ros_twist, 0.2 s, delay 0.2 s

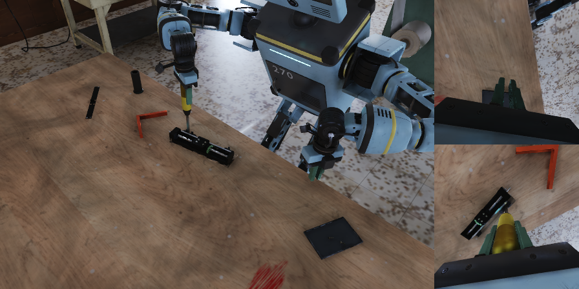R 459 -227 189, 0 1 -100, -35 -94 -1, 35. L 398 292 121, 0 0 -100, -87 50 0, 11. Base. Camera 1092 535 879, -53 -50 -68, -70 72 1

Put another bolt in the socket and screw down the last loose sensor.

right_twist: {linear: {x: 0.000, y: 0.002, z: -0.012}, angular: {x: 0.00, y: 0.00, z: 0.00}}
right_gripper: {position: 0.025}
left_twist: {linear: {x: 0.000, y: 0.000, z: 0.000}, angular: {x: 0.00, y: 0.00, z: 0.00}}
left_gripper: {position: 0.011}
cmd_vel: {linear: {x: 0.000, y: 0.000}, angular: {z: 0.00}}
